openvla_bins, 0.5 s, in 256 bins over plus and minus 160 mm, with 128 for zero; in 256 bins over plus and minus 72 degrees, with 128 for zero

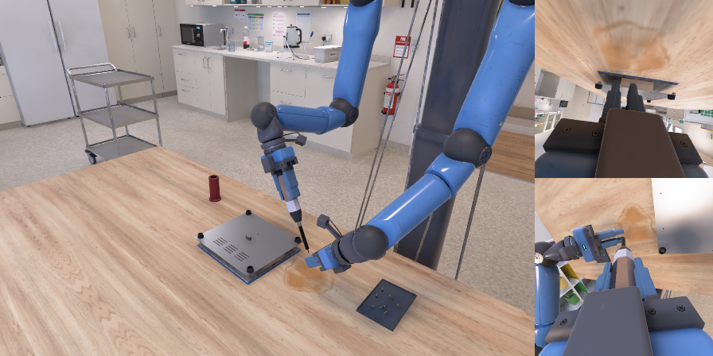R 61 44 978, 31 95 3, -54 15 83, 33. L 124 223 975, -46 36 81, -78 28 -56, 14. Base. Camera 694, 0 -90 -44

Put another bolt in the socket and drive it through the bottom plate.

124 125 129 138 125 135 62 138 124 118 117 136 136 22 128 128 128
